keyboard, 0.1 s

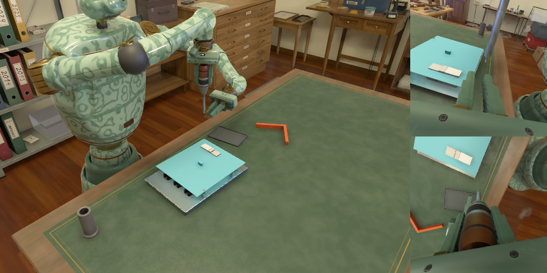R -8 489 1077, 0 100 -1, -99 0 15, 38. L 17 644 1099, -58 23 -78, -80 1 60, 14. Base. Camera 775, 0 57 82, 100 1 0

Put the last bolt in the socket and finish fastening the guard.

R> a4 f5 s8 q3 x10 L> d2 f3 s19 i2 e2 l3 x7
